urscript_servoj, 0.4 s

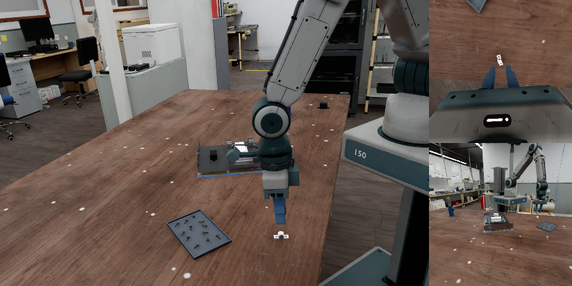R joints -7 38 -19 122 32 29 7, 462 -45 62, -6 7 -100, -70 -72 -1, 24. Torso joints 524. Base. Camera 864 394 497, -45 -80 -40, -85 52 -7
servoj([-0.1232, 0.6646, -0.3232, 2.1295, 0.5605, 0.5116, 0.1224])
rq_move(200)
set_torso([0.524])
set_base([0.000, 0.000, 0.0000])

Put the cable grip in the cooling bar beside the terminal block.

servoj([-0.1227, 0.6829, -0.2728, 2.1730, 0.5400, 0.3532, 0.0284])
set_base([0.000, 0.000, -0.0006])
